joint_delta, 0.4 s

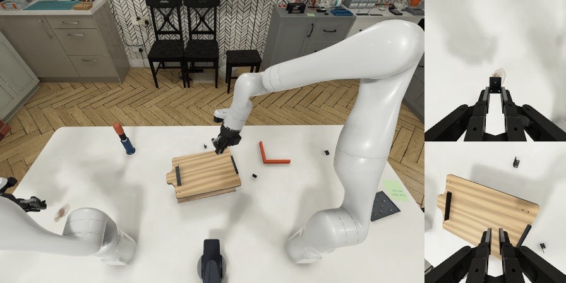R joints 7 28 -30 103 -4 47 0, 402 -40 937, -9 29 -95, 49 -82 -29, 13. L joints -99 31 -21 116 -11 42 72, 189 659 863, 28 -16 -95, 25 -94 24, 19. Camera -84 -1 1581, 63 -1 -77, -1 -100 0

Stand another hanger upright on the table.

R536517489404426516373500 L405546368541472552729481
